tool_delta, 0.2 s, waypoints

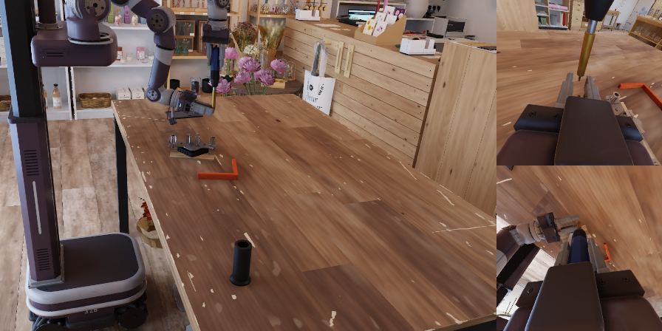R -94 355 1719, 0 100 2, 99 0 -15, 34. L -105 539 1718, 97 20 -16, -17 0 -99, 24. Base. Camera 1426, 3 40 91, 100 -7 0

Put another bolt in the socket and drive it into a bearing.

R500500494500500500490 L493505491496497502483 B500500500
